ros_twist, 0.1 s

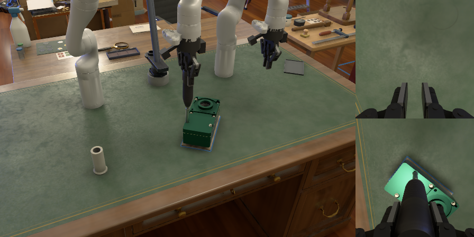R 446 -58 273, 1 0 -100, -100 0 -1, 35. L 385 318 221, 0 0 -100, -99 16 0, 17. Camera 1319 -482 829, -73 32 -60, 40 91 0

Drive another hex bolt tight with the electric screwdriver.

right_twist: {linear: {x: 0.000, y: 0.000, z: 0.000}, angular: {x: 0.00, y: 0.00, z: 0.00}}
right_gripper: {position: 0.026}
left_twist: {linear: {x: 0.000, y: 0.000, z: 0.000}, angular: {x: 0.00, y: 0.00, z: 0.00}}
left_gripper: {position: 0.017}
